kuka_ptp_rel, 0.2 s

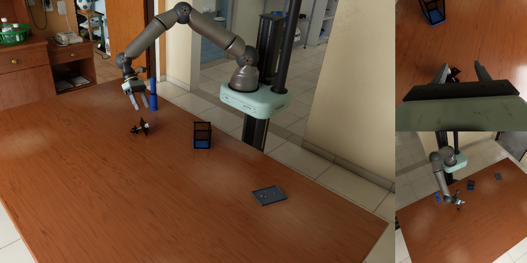R joints 48 54 32 82 9 66 37, 577 -153 163, 1 61 -79, 92 31 25, 64. Torso joints 539. Base. Camera 1295 960 848, -59 -61 -53, -73 68 4

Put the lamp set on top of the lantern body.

PTP_REL {A1 -3.28, A2 2.01, A3 -2.49, A4 -4.99, A5 -5.66, A6 3.91, A7 -2.20}
